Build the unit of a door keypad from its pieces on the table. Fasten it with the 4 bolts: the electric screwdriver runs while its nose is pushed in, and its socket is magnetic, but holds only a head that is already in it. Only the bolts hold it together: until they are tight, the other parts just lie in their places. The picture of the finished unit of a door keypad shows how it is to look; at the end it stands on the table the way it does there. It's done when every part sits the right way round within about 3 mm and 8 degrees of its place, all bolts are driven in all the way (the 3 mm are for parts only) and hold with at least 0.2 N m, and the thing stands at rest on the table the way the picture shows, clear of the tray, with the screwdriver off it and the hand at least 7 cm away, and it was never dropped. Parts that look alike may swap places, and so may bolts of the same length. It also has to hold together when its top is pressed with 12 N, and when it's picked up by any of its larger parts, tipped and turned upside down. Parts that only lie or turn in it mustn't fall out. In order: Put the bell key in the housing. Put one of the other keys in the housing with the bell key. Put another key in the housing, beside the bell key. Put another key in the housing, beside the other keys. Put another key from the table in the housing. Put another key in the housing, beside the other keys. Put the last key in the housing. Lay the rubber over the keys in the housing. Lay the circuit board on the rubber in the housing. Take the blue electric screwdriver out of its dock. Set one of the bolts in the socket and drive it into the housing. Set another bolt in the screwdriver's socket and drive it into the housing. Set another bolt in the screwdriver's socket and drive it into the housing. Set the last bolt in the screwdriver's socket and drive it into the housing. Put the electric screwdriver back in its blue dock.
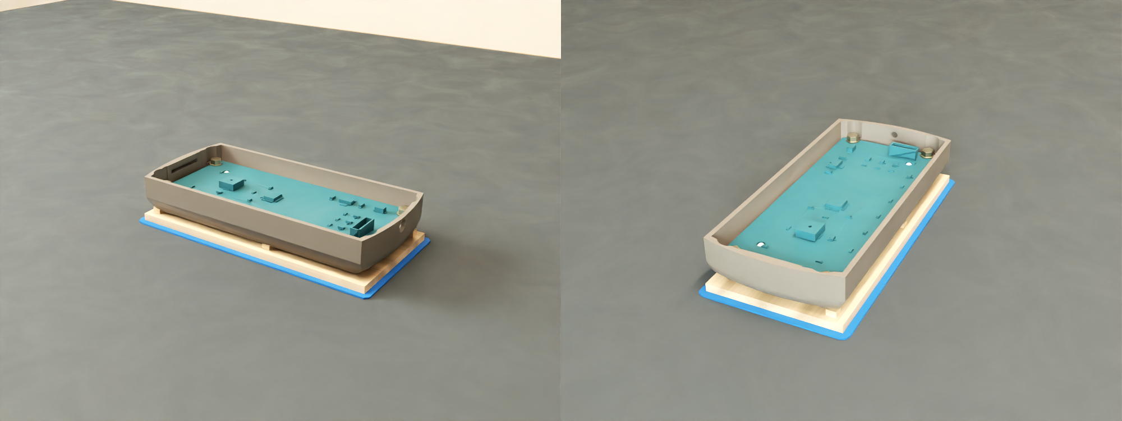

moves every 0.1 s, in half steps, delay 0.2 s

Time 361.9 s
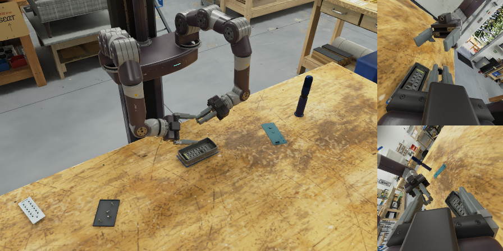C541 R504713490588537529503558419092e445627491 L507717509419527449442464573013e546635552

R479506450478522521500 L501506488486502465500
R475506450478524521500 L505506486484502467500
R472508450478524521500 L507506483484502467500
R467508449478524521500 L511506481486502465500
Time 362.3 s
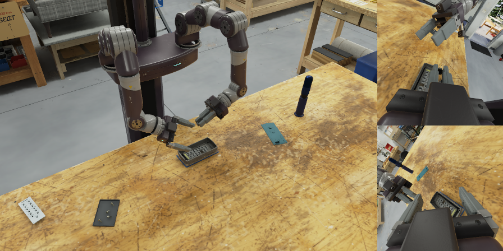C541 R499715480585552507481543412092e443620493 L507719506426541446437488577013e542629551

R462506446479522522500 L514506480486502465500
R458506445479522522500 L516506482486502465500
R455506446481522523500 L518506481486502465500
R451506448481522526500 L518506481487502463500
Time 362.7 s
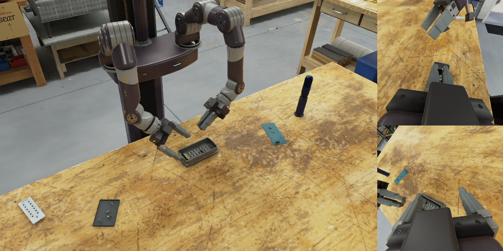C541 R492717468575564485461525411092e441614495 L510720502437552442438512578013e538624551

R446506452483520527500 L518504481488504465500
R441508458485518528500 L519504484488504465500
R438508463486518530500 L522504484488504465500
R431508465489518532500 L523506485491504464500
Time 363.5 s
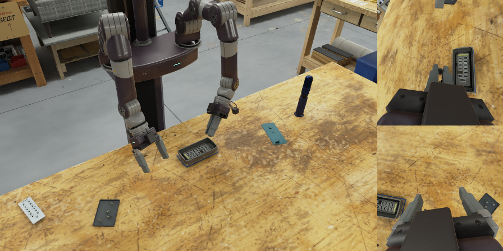C541 R466721451536582456438486423092e438608497 L519723494464568436462552576013e531618550

R444508516518506530500 L526506491497508466500
R463506520515502523500 L522504494500506473500
R480506520514500515500 L515504496500504480500
R492502519515500510500 L511502498500504483500
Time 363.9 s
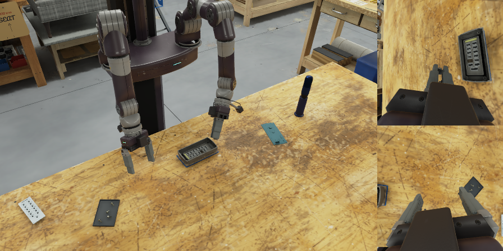C541 R452724452515592464438480424092e436606498 L525725491479573436481562577013e528617549

R492502519513500509500e501506516 L513502499500504486500
R480506528515500513500 L517504500501504481500e495502497
R471510543522500518500 L522506501504508474500
R471510548528498515500e504502488 L524508500508512469500
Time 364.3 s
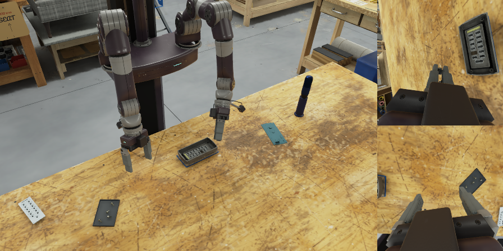C541 R450725457507596474440483422092e437606499 L528727490486576437492563577013e526617549

R475516551534496507500 L526510499511514468500e486504495
R484520543530496502500 L522512504513514468500
R491524530518498498500 L516510509517516470500
R494518515 L510506510519518474500
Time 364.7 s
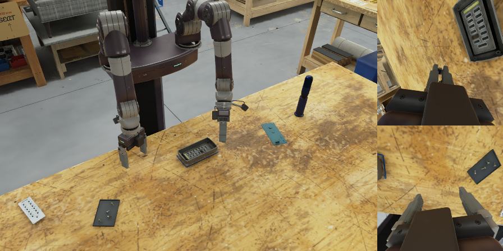C541 R444729467499600495443496418092e436607499 L533729490498582442513557581013e525617548

R497510508503500500500 L503508512521520478500
L498510513522522479500
L488512513523522482500
L477512515525524486500
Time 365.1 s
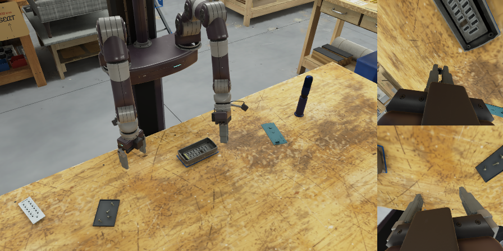C541 R443732469500600501443501418092e435611497 L535731492507589454534541584013e521617548

L467512516524526487500
L462512515524526490500e476498468
L461514516524524490500
L460516518525526493500
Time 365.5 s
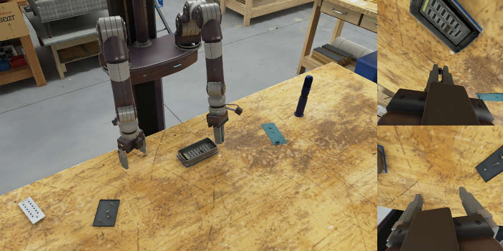C541 R443732469500600501443501418092e435611497 L529734494509595469553522582013e516618544

R499500504 L459518520524528497500
L457512519522528501500
L458512517521528505500
L463514518520530510500
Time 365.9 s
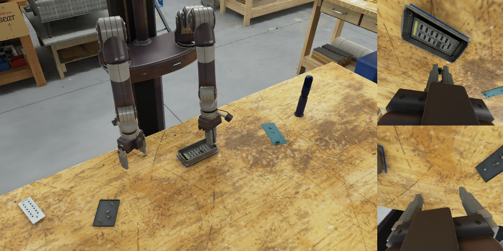C541 R443732469500600501443501418092e436610496 L521737497509598485569505572013e511619539

L468518517519530511500
L476522513513524509500
L484528508507512505500
L491524506
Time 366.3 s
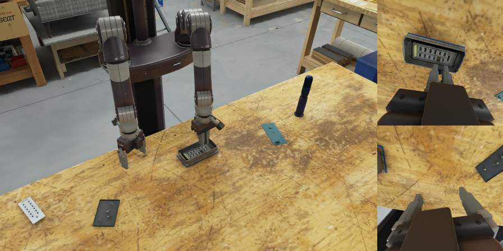C541 R443732469500600501443501418092e436610496 L513741500501600498583500556013e508623537

L498512503
hold
hold
hold
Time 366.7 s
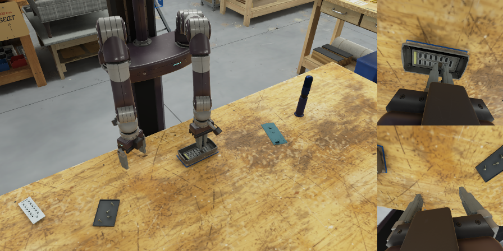C541 R443732469500600501443501418092e436610496 L511745501500600500585500553013e507628536

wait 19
L500500503
L502514504
L502528504
L502528504499502502500
L500518503
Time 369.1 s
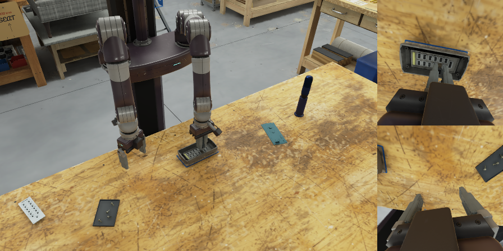C541 R443732469500600501443501418092e436610496 L511748501500600500585500553013e507629536

L499510502
L499506502
L500502503
hold
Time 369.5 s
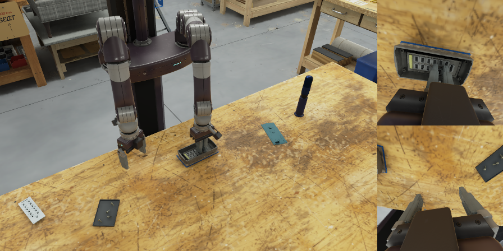C541 R443732469500600501443501418092e436610496 L511752501500600500585500553013e508633535

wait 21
L499500502
hold
L497500500
L499500502
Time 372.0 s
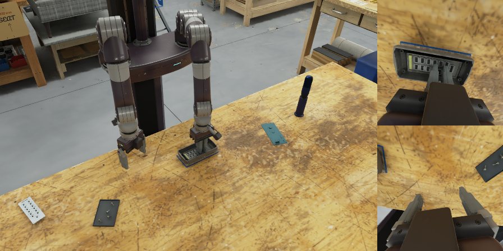C541 R443732469500600501443501418092e436610496 L511752501500600500585500553013e508633534

L500502503
hold
L502498501
hold
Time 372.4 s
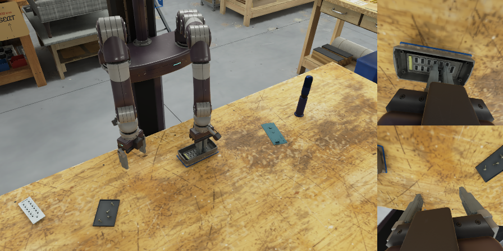C541 R443732469500600501443501418092e436610496 L511753501500600500585500552013e507634534

L502500504
hold
L499500504
L499502504
hold
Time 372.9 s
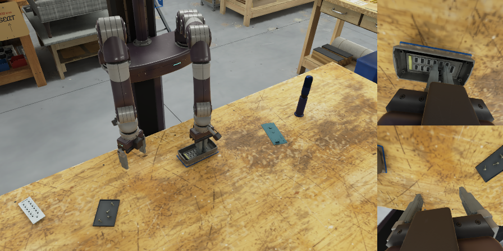C541 R443732469500600501443501418092e436610496 L511753501500600500585501552013e508634534

L500500503
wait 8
L500500503500500500515
L500500503500500500506
hold
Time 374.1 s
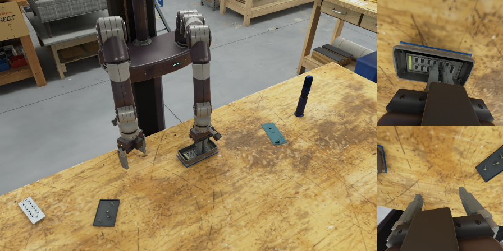C541 R443732469500600501443501418092e436610496 L511753501500600500585500552013e507634534

hold
L499500502
L499486502
L499466502
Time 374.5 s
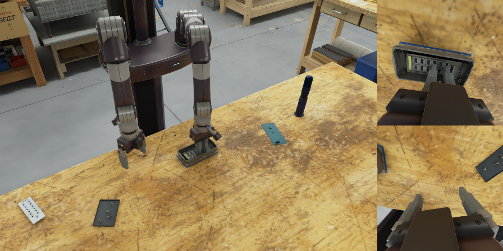C541 R443732469500600501443501418092e436610496 L511753501500600500585500552019e507634534

L499456502
L500456500
L502470501
hold
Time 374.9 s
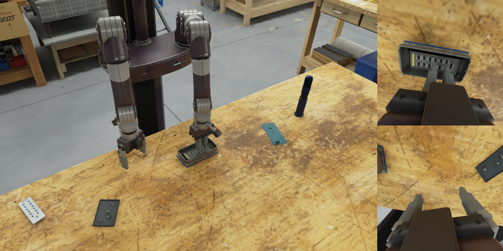C541 R443732469500600501443501418092e436610496 L511748501500600500585500552019e507629535

hold
L500498503
hold
hold
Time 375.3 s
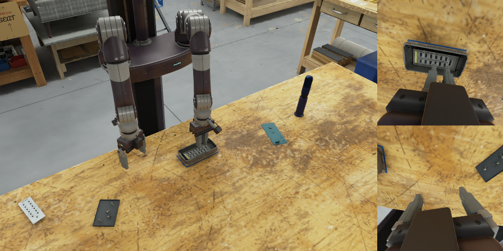C541 R443732469500600501443501418092e436610496 L511744501500600500585500552019e507626536

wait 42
B500499500
B502490500
B504475500
B506460500
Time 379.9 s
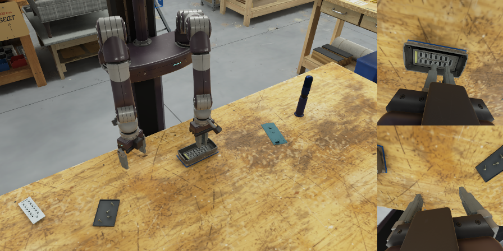C541 R443732469500600501443501418092e436610496 L511744501500600500585500552019e507626536

B508451500
B509449500
B508454500
B506465500
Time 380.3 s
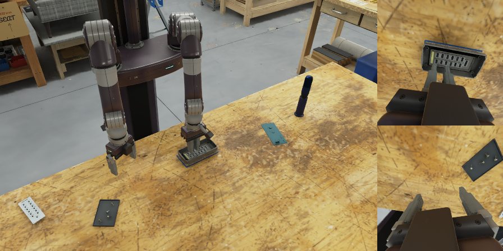C541 R432732459500600501443501418092e424610486 L500744491500600500585500552019e495626526

B503481500
hold
hold
hold
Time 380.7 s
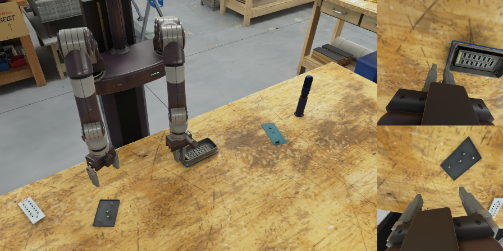C541 R420732448500600501443501418092e413610476 L488744480500600500585500552019e484626516

hold
hold
hold
hold
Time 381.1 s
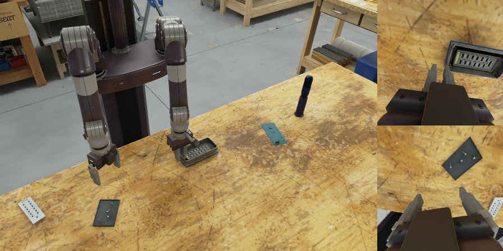C541 R420732449500600501443501418092e413610476 L488744481500600500585500552019e484626516

hold
hold
hold
hold
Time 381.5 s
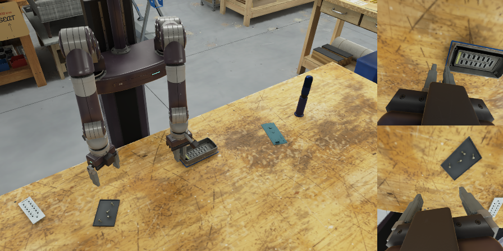C541 R420732449500600501443501418092e413610476 L488744481500600500585500552019e484626516

hold
hold
hold
hold
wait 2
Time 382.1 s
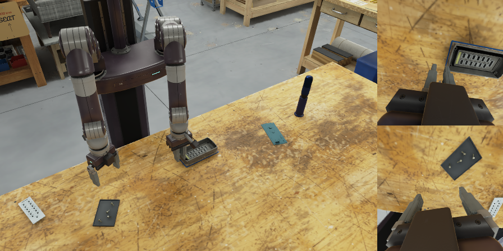C541 R420732449500600501443501418092e413610476 L488744481500600500585500552019e484626516

R497496500500500500469
R482488497500504500500
R461480489500506500500
R432486481500506500500
R413496474499506502500
R402506472499506502500
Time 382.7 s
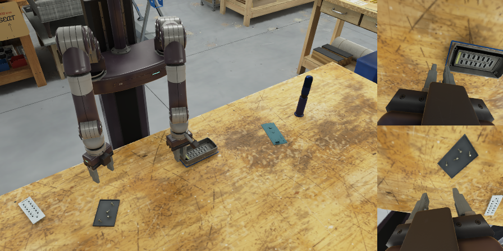C541 R417730448500600501442501419061e409609476 L488744481500600500585500552019e484626516

R402512472499506502500
R404518473499506502500
R403520470499506502500
R402522469
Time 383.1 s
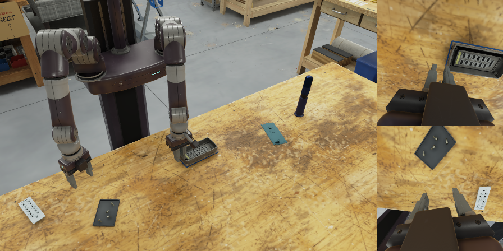C541 R396731441501600501438501422061e395611473 L488744481500600500585500552019e484626516

R397524468499504502500
R401526471499506502500
R405530471499506502500
R409534472499506502500
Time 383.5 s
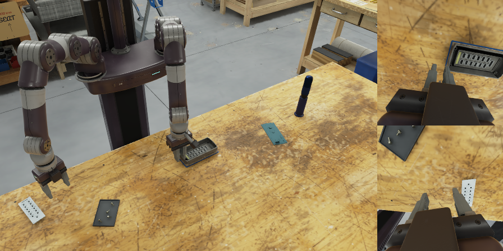C541 R375736434501600501435502424061e381619470 L488744481500600500585500552019e484626516

R421536476499506502500
R443532484498506503500
R461526492498506503500
R481514499
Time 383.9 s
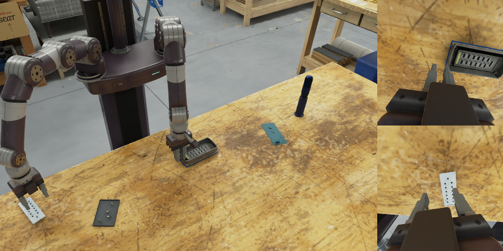C541 R358743428502600502432502427061e369632469 L488744481500600500585500552019e484626516

hold
hold
R502498501
hold
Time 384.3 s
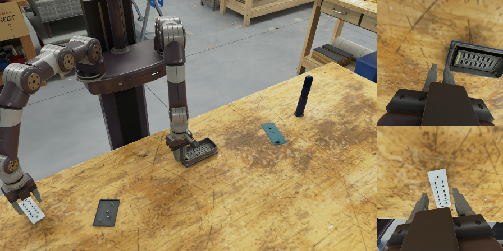C541 R351747426501600501430501429061e367637469 L488744481500600500585500552019e484626516

hold
hold
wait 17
R498506503500500500495
R495520507
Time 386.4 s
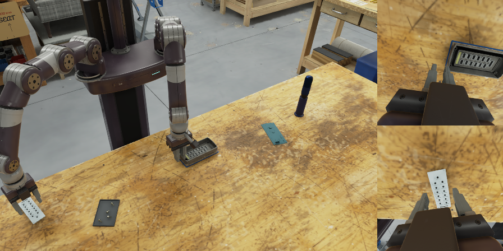C541 R351748426500600501430501429061e367637469 L488744481500600500585500552019e484626516

R494526508500498500500
R495522507
R498516503
R500514503
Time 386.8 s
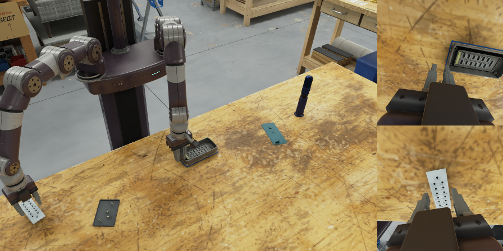C541 R350751427500600501430501429056e366640468 L488744481500600500585500552019e484626516

R502510501
hold
hold
R500498503500500500460
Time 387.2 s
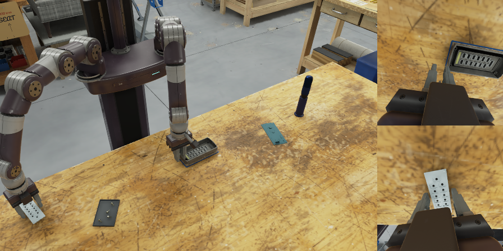C541 R350755427500600501431501428056e366644468 L488744481500600500585500552019e484626516

R500498503500500500460
R500496503500500500460
R500496503500500500490
R500494503498500499490
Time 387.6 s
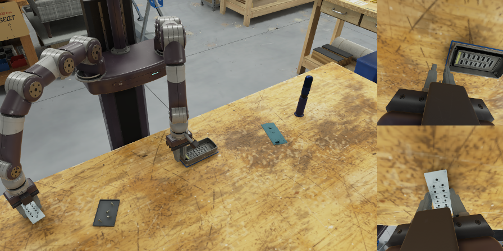C541 R350755427500600501431501428046e366644468 L488744481500600500585500552019e484626516

R500482503498500499490
R502464501
R503450502
R502444501
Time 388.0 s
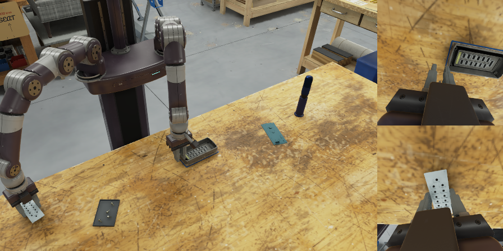C541 R350754427501600500431501428046e365642468 L488744481500600500585500552019e484626516

R500452503
R499466504
R500482503
hold
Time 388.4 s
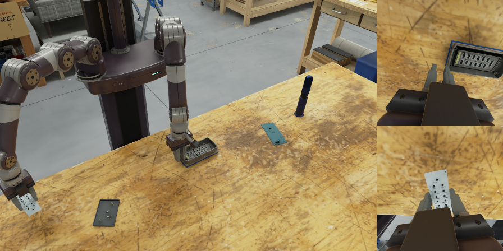C541 R350744427501600500431501428046e366633469 L488744481500600500585500552019e484626516

hold
hold
hold
R500496503
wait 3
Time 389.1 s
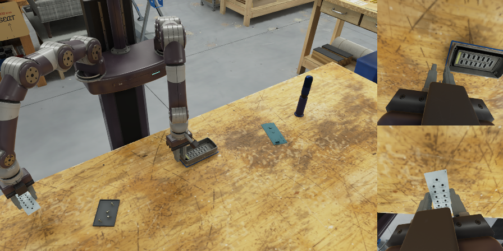C541 R350742427501600501431501428046e366632470 L488744481500600500585500552019e484626516

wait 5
B500503500
B500512500
B500521500
B500520500
B500511500
hold
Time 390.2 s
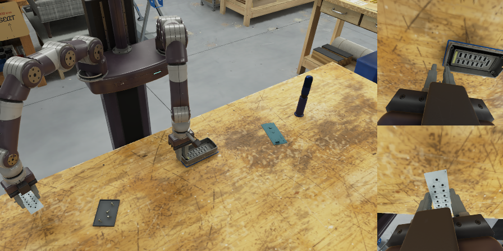C541 R354742429501600501431501428046e370631472 L491744483500600500585500552019e488626519

hold
R494504498500500500500
hold
hold
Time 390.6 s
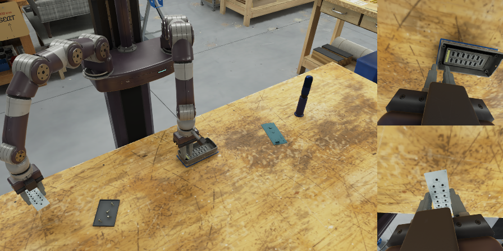C541 R356742431501600501431501428046e372632474 L494744485500600500585500552019e490626520

hold
hold
hold
R499498502
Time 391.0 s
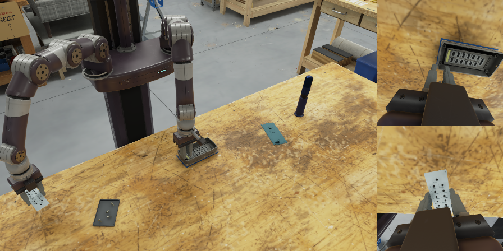C541 R357742431500600500431500428046e373632474 L495744485500600500585500553019e491626520

hold
hold
hold
hold
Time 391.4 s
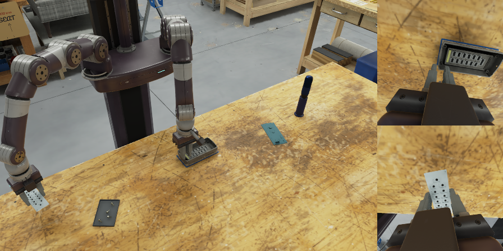C541 R356742431500600501431501428046e373632474 L494744485500600500585500552019e490626520

hold
hold
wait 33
R516492509500488500500 L502494504500490500500
R534482517500474500500 L505490506500474500500
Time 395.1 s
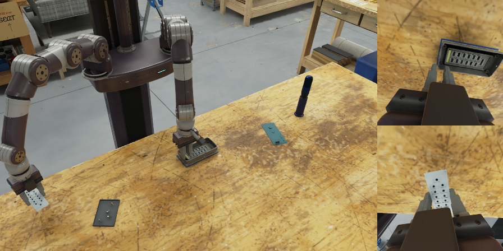C541 R356742431500600501431501428046e373632474 L494744485500600500585500552019e490626520

R559478528500468500500 L513488512500466500500
R581480538500468500500 L519486518500464500511
R593484545500470500500 L524486522500462500500
R597488547501474498500 L527490527500464500500
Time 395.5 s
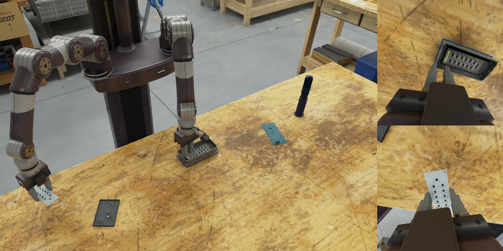C541 R363739434500600500442500418046e376626474 L495742486500600500576500565019e491624521

R597492547501478498500 L532488528500464500500
R593494545501480498500 L538488532500464500500
R595494546501480498500 L544486534500464500500
R598494548501482498500 L549486538500464500500
